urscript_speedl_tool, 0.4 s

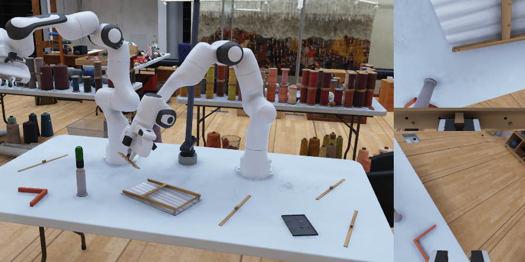R -753 314 1604, 36 63 -68, -71 -29 -64, 22. L -274 626 1630, -36 92 -16, 58 9 -81, 7. Camera 808, 1 30 95, 100 -2 0

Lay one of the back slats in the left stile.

speedl(in_tool([-0.145, -0.001, -0.156, 0.18, -0.31, -0.63]), a=5) # right
rq_move(185) # right
speedl(in_tool([0.041, -0.022, 0.028, -0.06, 0.22, 0.65]), a=5) # left
rq_move(255) # left
